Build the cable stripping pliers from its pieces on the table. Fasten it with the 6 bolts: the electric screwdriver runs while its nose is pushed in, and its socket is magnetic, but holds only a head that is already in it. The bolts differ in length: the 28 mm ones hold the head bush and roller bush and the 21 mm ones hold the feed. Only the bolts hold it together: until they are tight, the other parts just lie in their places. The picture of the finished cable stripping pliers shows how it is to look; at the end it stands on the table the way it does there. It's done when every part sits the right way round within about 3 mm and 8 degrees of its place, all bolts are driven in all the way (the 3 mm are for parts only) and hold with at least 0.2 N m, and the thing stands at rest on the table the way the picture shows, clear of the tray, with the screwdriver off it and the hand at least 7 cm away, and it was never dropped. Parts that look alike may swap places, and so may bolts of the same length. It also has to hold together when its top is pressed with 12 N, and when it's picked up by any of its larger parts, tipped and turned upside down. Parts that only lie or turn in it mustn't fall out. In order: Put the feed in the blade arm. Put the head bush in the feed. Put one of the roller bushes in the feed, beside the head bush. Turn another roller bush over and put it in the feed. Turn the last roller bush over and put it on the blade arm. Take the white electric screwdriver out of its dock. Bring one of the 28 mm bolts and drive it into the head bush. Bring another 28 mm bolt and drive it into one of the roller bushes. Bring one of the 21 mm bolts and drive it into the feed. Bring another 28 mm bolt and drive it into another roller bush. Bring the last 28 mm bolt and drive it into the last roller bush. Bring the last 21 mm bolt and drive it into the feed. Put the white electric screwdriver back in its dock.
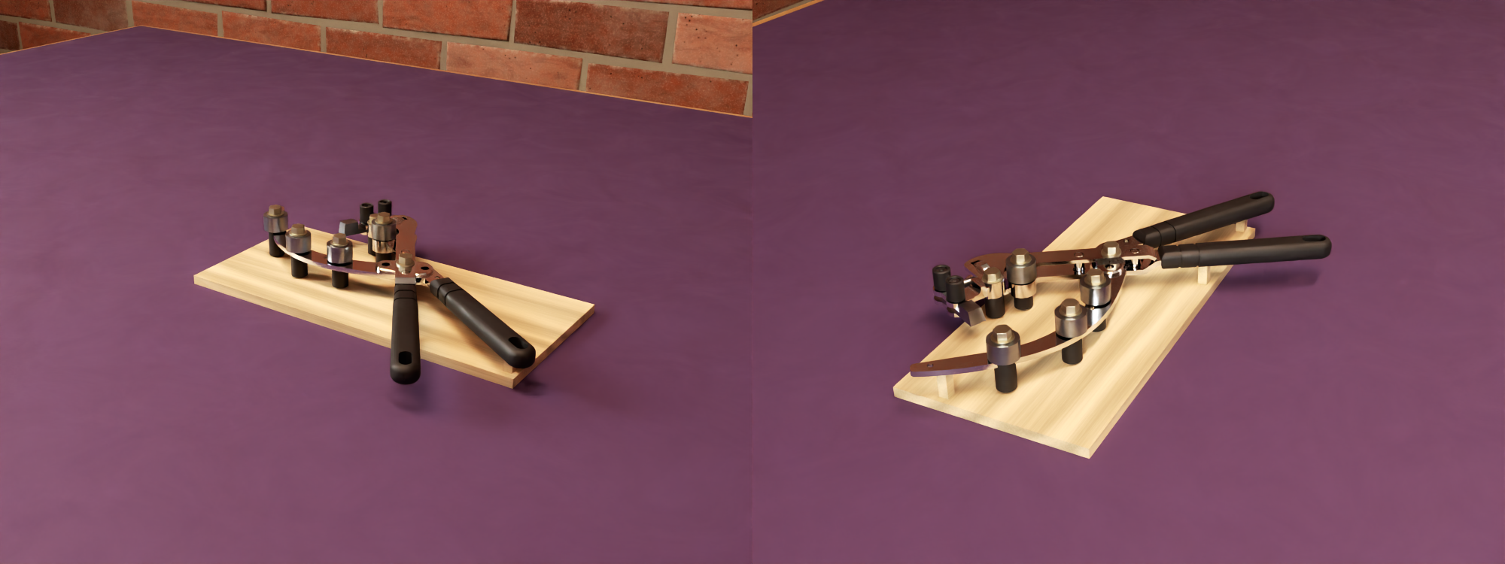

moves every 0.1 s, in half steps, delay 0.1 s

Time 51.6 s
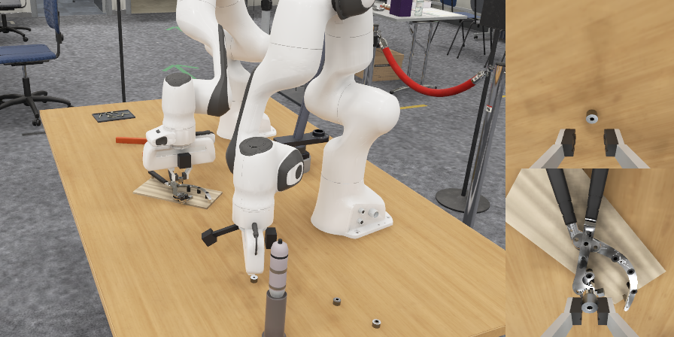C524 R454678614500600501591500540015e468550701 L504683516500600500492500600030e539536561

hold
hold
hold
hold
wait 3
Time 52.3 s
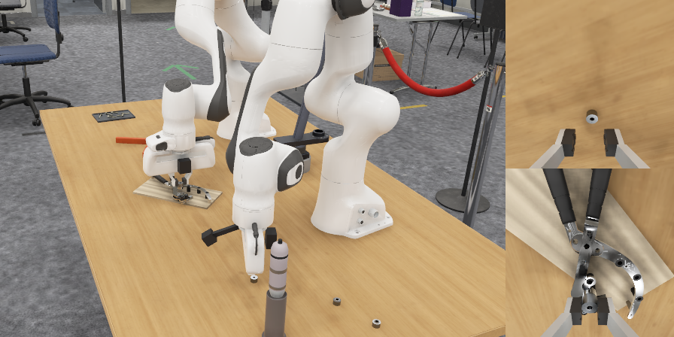C524 R454680614500600500591500541015e467552699 L504683516500600500492500600030e539536561

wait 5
R500504500
R501516503
R501524503
R501522503
R500514500
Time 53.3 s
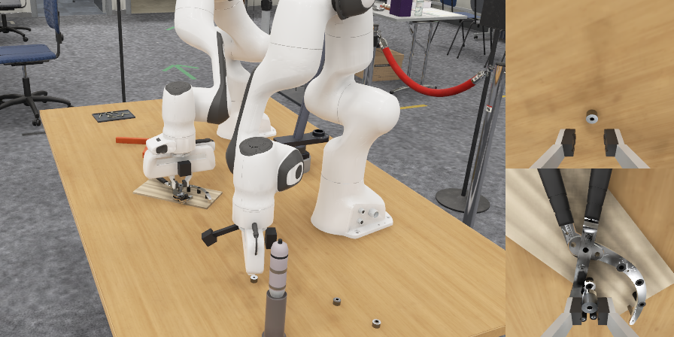C524 R454683614500600500591499541015e467553698 L504683516500600500492500600030e539536561

R500508500
R500506500
hold
R500502500500500500514
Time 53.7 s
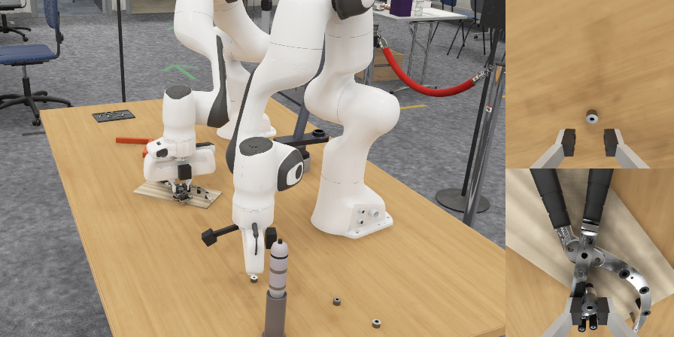C524 R454685614500600500591500541015e466554697 L504683516500600500492500600030e539536561

R499502502500500500510
hold
hold
hold
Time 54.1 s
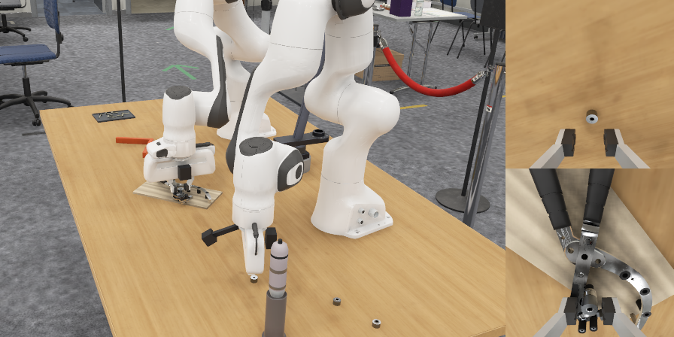C524 R454686614500600500591500541025e466554697 L504683516500600500492500600030e539536561

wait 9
Re487502502
hold
hold
hold
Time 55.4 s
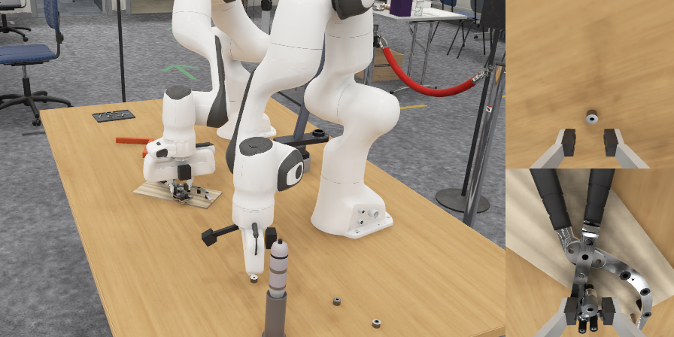C524 R454686614500600500591500541025e465555698 L504683516500600500492500600030e539536561

hold
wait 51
L500500500500500500503
L504508502
L512524504
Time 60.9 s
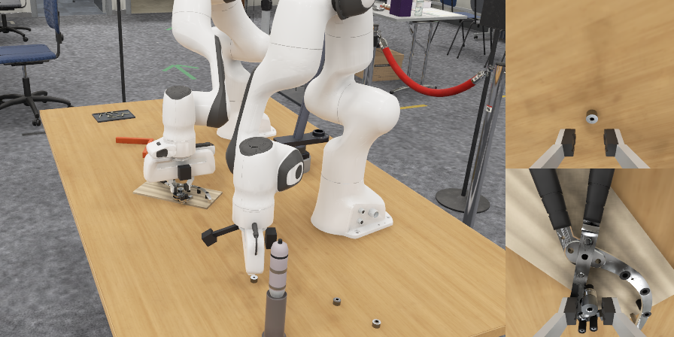C524 R454685614500600500591500541025e465555698 L504683516500600500492500600030e539536561

L513532505500500500495
L510532503
L504526502
L502522501
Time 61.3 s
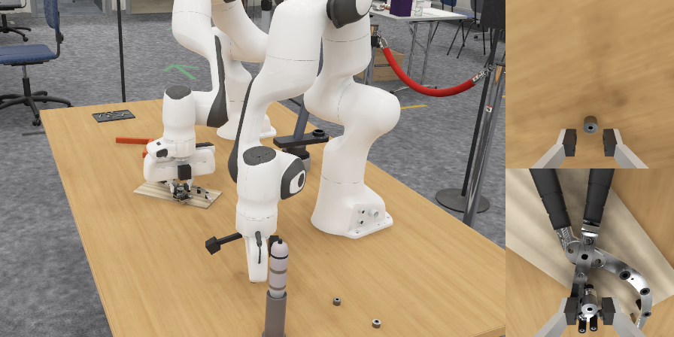C524 R454685614500600500591500541025e465555698 L507689517500600500492500600027e536539557

L500512500
L500504500500500500472
hold
hold
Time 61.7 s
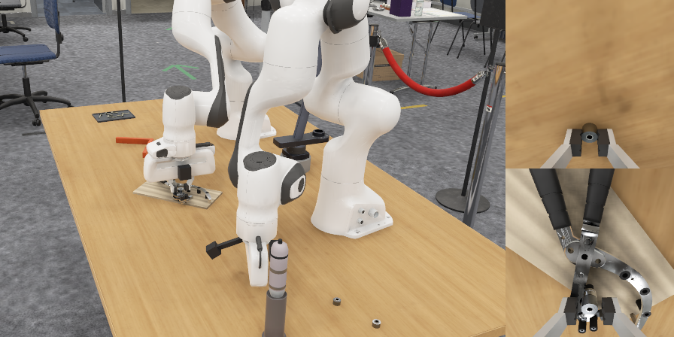C524 R454685614500600500591500541025e465555698 L507692517500600500492500600015e534541554

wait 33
R500494500 L500494500
R500476500 L500476500
R495460504 L495458504
R489452517500504500500 L484450512500502500500
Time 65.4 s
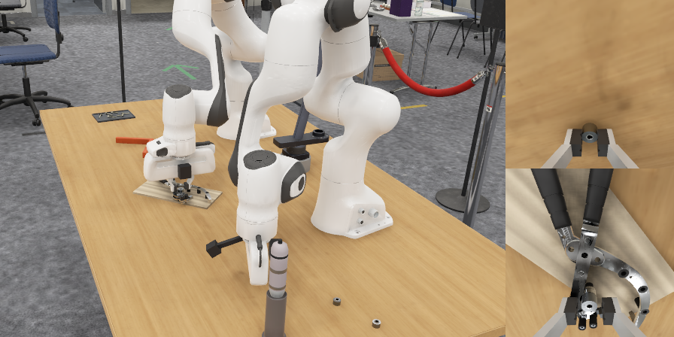C524 R454684614500600500591500541025e465554698 L507690517500600500492500600015e535540556

R478456533500506500500 L469456524500506500500
R466462552500510500500 L448472543500512500500
R451470571502514501500 L434486560500514500500
R443472581502514501500 L427492574501516498500
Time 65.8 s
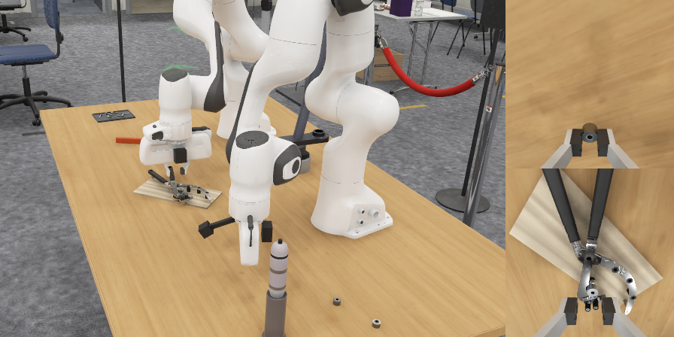C524 R450674621500600500593500537025e466546707 L500681522500600500497500600015e539535565

R442472584500514500500 L424492580500518500500
R441472586501516498500 L425492587502520501500
R441472586501516498500 L432492590502520501500
R441470586503516499500 L435490592502520501500
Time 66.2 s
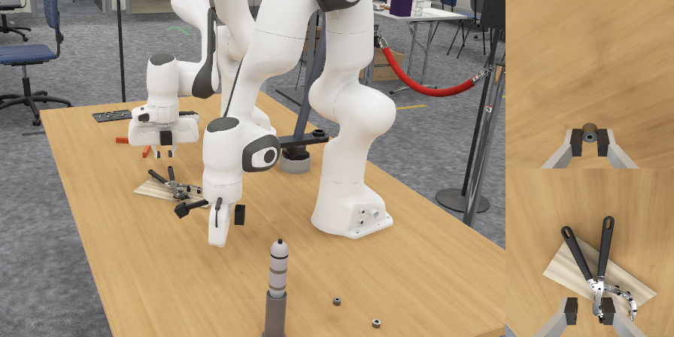C524 R438669638500600500596500526025e468539718 L485680539500600500509500600015e536534571

R442470587502516501500 L439492594502520501500
R443470585502516501500 L444492597502520501500
R441472586500516500500 L448492602500520500500
R439470585501516498500 L452490603499520502500
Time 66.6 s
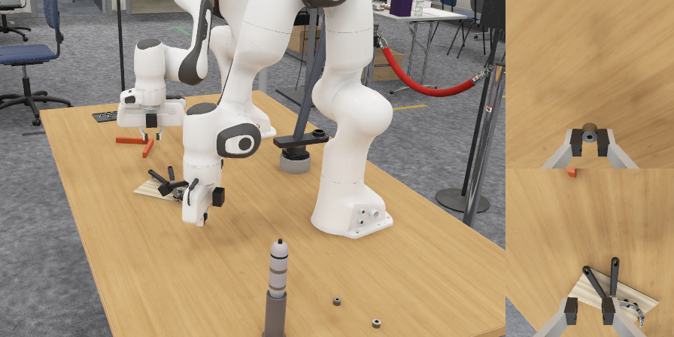C524 R427662657500600500599500515025e472533730 L473678559500600500523500597015e534534578

R441470586503516499500 L455492605502520501500
R442470584502516501500 L462492606502520501500
R442472584502516501500 L467492609500520500500
R441472586502514501500 L471492609500518500500
